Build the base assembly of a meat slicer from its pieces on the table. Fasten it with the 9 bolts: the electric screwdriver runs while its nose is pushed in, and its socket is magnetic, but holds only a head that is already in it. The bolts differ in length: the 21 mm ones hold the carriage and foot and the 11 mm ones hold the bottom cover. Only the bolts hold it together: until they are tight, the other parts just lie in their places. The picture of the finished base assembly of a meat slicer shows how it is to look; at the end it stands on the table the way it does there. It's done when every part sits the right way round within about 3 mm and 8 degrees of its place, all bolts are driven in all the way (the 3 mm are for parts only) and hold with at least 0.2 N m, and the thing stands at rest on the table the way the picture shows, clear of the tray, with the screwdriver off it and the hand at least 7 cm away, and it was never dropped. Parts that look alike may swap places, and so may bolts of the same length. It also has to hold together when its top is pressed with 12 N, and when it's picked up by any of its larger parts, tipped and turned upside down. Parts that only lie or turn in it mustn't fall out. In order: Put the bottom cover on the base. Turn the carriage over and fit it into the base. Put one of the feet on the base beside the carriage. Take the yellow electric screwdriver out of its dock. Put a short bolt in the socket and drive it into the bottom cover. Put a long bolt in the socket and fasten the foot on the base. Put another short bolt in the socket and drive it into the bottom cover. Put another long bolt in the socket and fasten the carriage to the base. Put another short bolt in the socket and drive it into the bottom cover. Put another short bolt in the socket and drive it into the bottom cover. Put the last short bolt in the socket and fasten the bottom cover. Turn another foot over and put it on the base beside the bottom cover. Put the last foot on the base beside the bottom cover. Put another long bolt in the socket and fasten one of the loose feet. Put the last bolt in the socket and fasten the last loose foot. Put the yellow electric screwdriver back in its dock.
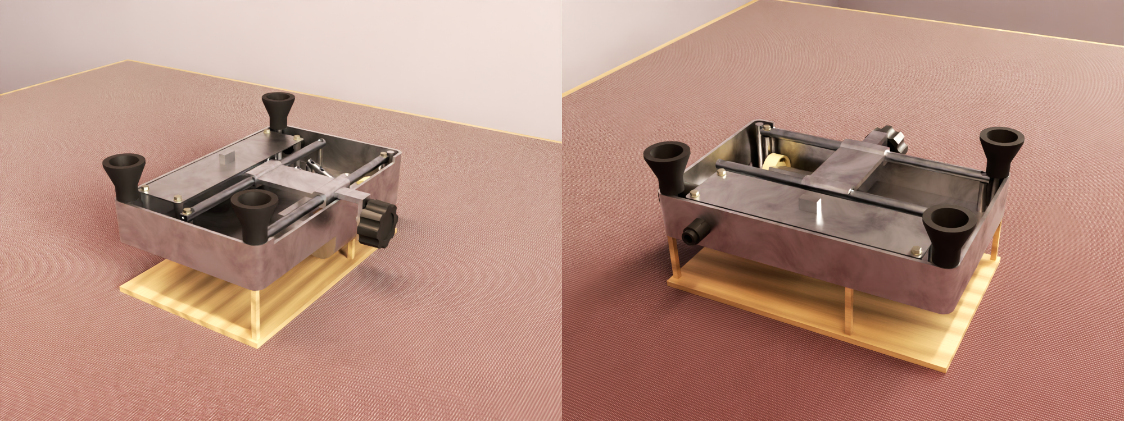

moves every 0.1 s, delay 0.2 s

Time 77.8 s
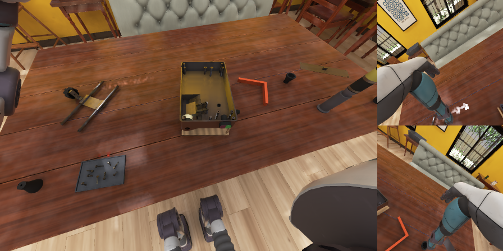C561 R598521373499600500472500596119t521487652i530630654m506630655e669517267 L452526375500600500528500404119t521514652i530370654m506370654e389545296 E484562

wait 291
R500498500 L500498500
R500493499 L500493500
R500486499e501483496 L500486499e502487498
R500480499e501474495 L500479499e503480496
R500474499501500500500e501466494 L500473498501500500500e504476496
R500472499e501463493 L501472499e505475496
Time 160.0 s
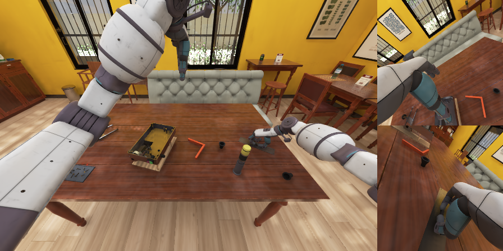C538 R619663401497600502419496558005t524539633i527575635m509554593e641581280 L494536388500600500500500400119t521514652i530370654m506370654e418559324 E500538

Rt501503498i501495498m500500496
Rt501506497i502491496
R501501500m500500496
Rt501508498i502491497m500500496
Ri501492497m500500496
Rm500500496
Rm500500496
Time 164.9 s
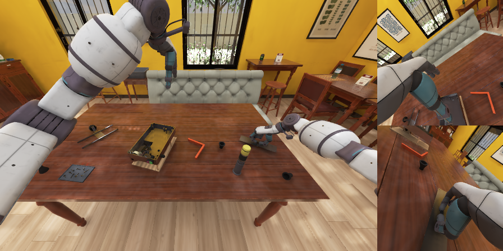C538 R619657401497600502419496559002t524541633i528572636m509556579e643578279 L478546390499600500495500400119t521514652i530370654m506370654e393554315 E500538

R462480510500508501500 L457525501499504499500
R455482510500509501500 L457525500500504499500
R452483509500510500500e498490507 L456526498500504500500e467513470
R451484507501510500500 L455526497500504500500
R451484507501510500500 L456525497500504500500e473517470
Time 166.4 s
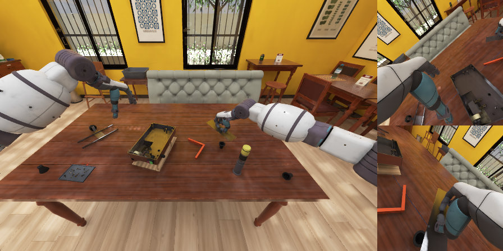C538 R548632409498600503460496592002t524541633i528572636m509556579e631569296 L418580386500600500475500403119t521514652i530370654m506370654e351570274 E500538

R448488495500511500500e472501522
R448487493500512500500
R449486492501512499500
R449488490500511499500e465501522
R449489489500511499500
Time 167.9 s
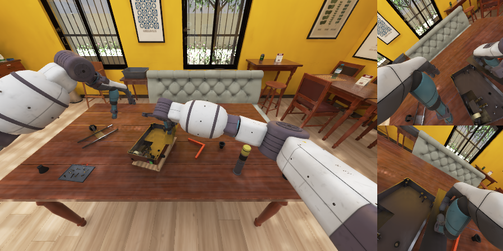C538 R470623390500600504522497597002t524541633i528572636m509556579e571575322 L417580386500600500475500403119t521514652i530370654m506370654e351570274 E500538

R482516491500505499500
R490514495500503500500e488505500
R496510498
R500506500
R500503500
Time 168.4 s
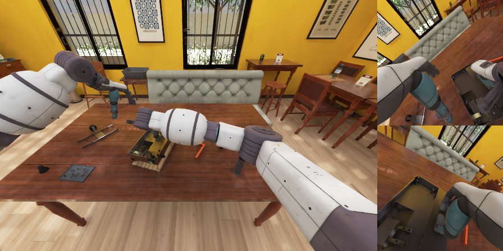C538 R460630385501600503532497595002t524541633i528572636m509556579e561579322 L417580386500600500475500403119t521514652i530370654m506370654e351570274 E500538

hold
hold
hold
hold
hold
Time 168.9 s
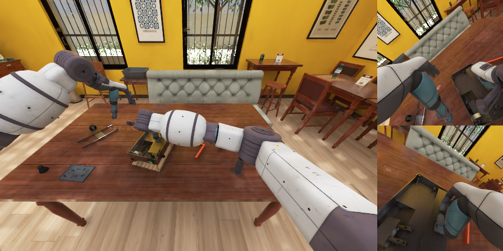C538 R459632385501600503532497595002t524541633i528572636m509556579e560580322 L417580386500600500475500403119t521514652i530370654m506370654e351570274 E500538

hold
hold
hold
hold
Rt502509496
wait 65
Rt502509497
hold
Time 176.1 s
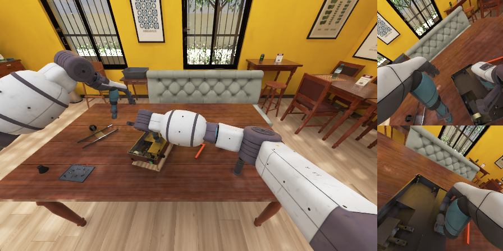C538 R459632385501600503532497595002t525541633i528572636m509556579e560580322 L417580386500600500475500403119t521514652i530370654m506370654e351570274 E500538

Ri501491495
Rt501509496
hold
hold
hold
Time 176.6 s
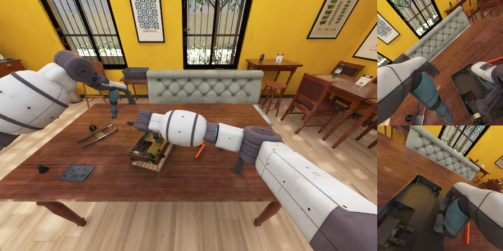C538 R459632385501600503532497595002t526541634i527572635m509556579e560580322 L417580386500600500475500403119t521514652i530370654m506370654e351570274 E500538

R500501500501500502500
R500502500501500503500
R501504501501500504500
R501504501502499505500
R501506501502499506500
R500505501502499506500
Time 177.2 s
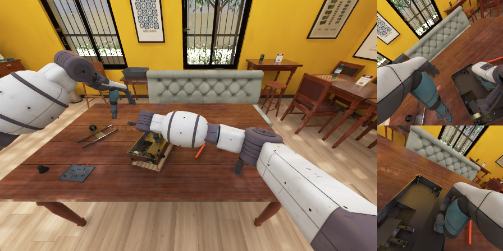C538 R459633385497600504532497595002t526541634i527572635m509556579e562581322 L417580386500600500475500403119t521514652i530370654m506370654e351570274 E500538

R501503501
R501503500t500506497i501495497
R500503500t500501500i500499500
R500503500t500499500i500501500
hold
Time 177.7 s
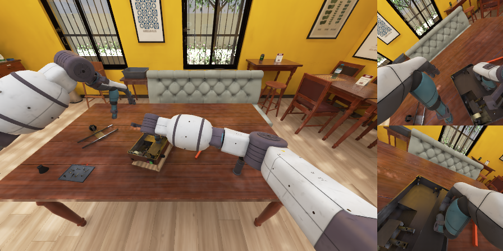C538 R459635386490599507531497595002t526541634i527572636m509556579e566585320 L417580386500600500475500403119t521514652i530370654m506370654e351570274 E500538

Rt500498500i500501500
Rt500498500i500502500
Rt500495500i499504500
R499499500500497500500t500493500i499509499m500499506
R500499500500492500500t499494500i499509499m500498509
R500499501500487499500t499498500i499506500m500498509e513493501
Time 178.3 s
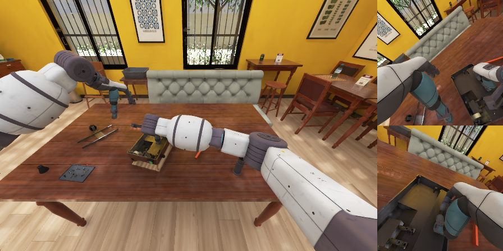C538 R459636386490599507531497595007t526538634i527574636m509556579e566585320 L417580386500600500475500403119t521514652i530370654m506370654e351570274 E500538

R501500501500483499500m500500507
R500500501500482499500m500501505
R500500500500481499500t499500499
R500500501500481499500m500500502e516491500
R501500501500481499500
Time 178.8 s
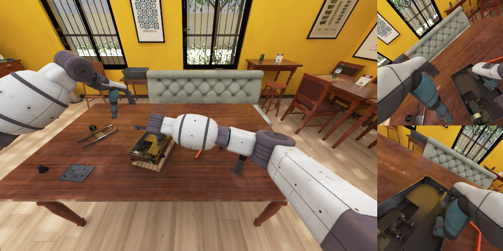C538 R459636386491599505508496600015t525533634i526583635m509554591e572583320 L417580386500600500475500403119t521514652i530370654m506370654e351570274 E500538

R500499501500481499500
R500500501500481499500
R500500501499481499500
R500500501499481499500e510490501
R500500501500481499500
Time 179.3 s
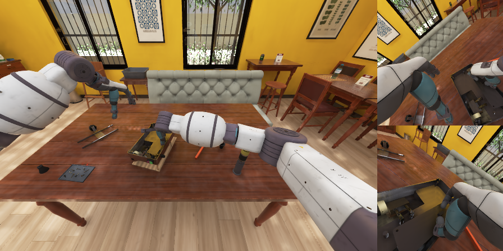C538 R459636386493600502474496597015t524533633i526583635m509554593e579579320 L417580386500600500475500403119t521514652i530370654m506370654e351571274 E500538

R500500500500481499500
R500500500499481499500
R500499501499482499500
R500500501499482498500
R500501501500481498500e500490503
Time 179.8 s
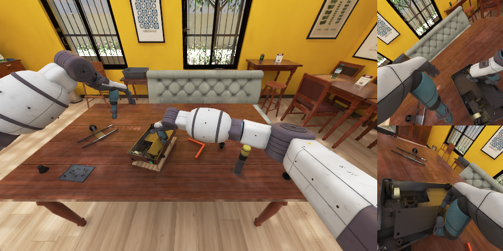C538 R459636386496600500443498582015t524533633i526583635m509554593e582574320 L417580386500600500475500403119t521514652i530370654m506370654e351570274 E500538

R500500501500481499500
R500499501500481499500
R500499501499481499500
R499500500499482499500
R499500500499482499500
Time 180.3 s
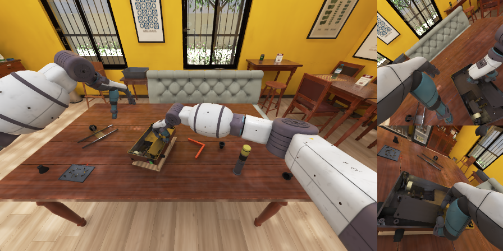C538 R459636387500600500417500556015t524533633i526583635m509554593e582570322 L417580386500600500475500403119t521514652i530370654m506370654e351570274 E500538

R499501500499483498500e491499503
R500500501500486498500
R500500500500490499500
hold
hold
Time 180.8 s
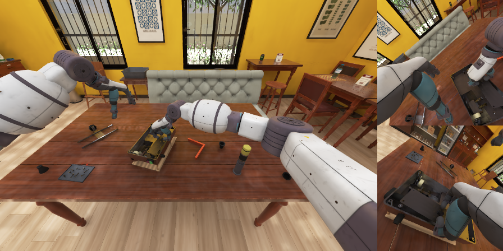C538 R459636387503600499405503531015t524533633i526583635m509554593e579570323 L417580386500600500475500403119t521514652i530370654m506370654e351570274 E500538

hold
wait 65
R500500501t500503500i500497500
Rt500505500i501495500
R500500502i501495500
R500500502i500496500
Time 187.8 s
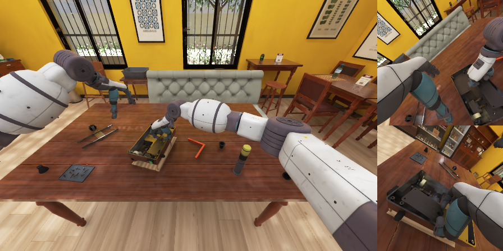C538 R459635387503600499404503528014t524534633i526583635m509554593e578570323 L417580386500600500475500403119t521514652i530370654m506370654e351570274 E500538

R500500502i500498500
R499500502500499500500t500501500
R498500501t500498500i500499499
R497500501t500501499i500497498m500500499
R497500501t501503498i501495498m500499496
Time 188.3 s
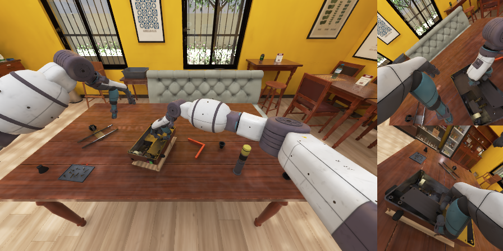C538 R458635388503600499404503527006t524539633i526577635m509554593e577570323 L417580386500600500475500403119t521514652i530370654m506370654e351570274 E500538

R497500501
R498500501t500501501i500502501m500501502
R498500501i499504502m500500503
R498500500t499499502m500501503
hold
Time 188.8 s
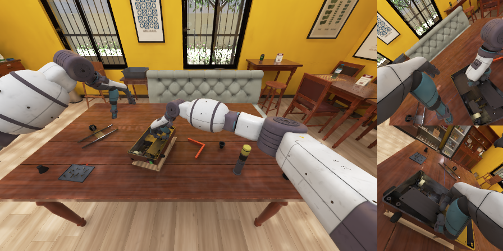C538 R457635388503600499404503527003t525540632i527574634m509554591e575570323 L417580386500600500475500403119t521514652i530370654m506370654e351570274 E500538

hold
hold
hold
R500500501
hold
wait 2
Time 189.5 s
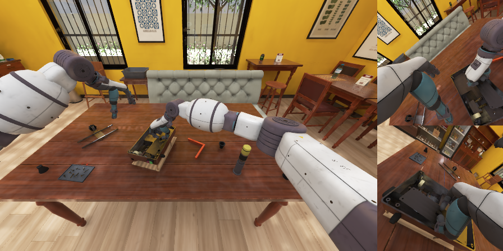C538 R457635388503600499404503527006t524539634i526577635m509554593e575570323 L417580386500600500475500403119t521514652i530370654m506370654e351570274 E500538

hold
hold
Rt501501499
hold
hold
hold
hold
hold
Rt499500501
hold
hold
hold
hold
hold
Rt500500499
hold
Rt501500499
hold
hold
hold
Rt500500501
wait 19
R499500500
R499500501
R498500501
hold
hold
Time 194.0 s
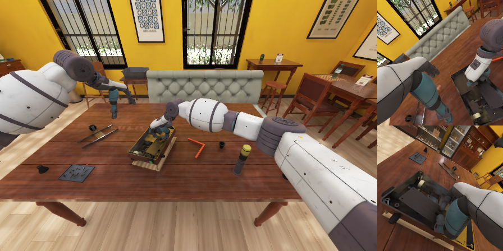C538 R456635389503600499404503527006t525539634i526577636m509554593e574571323 L417580386500600500475500403119t521514652i530370654m506370654e351570274 E500538

hold
hold
Rt499501499
R500500501
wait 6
Rt500500501
hold
hold
Rt501500500
hold
hold
hold
hold
Rt500500499
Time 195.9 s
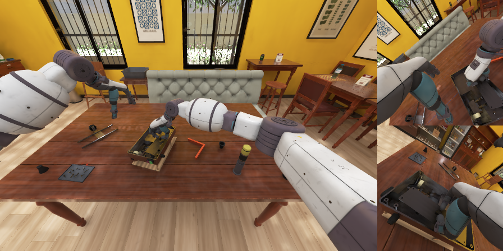C538 R456635389503600499404503527006t524539633i526577636m509554593e574571323 L417580386500600500475500403119t521514652i530370654m506370654e351570274 E500538

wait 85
R500500499
hold
R501500498
R501500496
R501501496
R502501496
R503500497
